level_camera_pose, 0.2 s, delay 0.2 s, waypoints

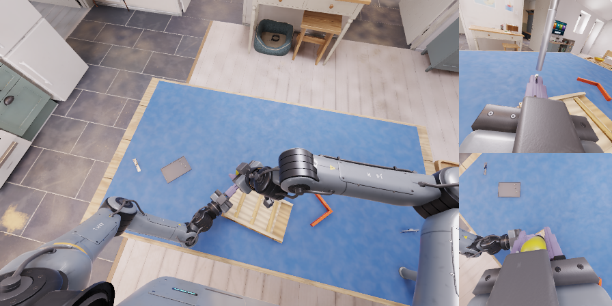R 28 604 159, -37 86 35, 70 1 71, 36. L 32 790 145, 70 7 71, 71 0 -70, 2. Base. Camera 933, 0 93 36, 100 0 0
R507651290463586535570501571036 L508697286570507571571500430002 B500500500

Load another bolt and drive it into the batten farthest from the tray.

R507651290464586535570500571000 L508694286570507571571500430000 B500501500
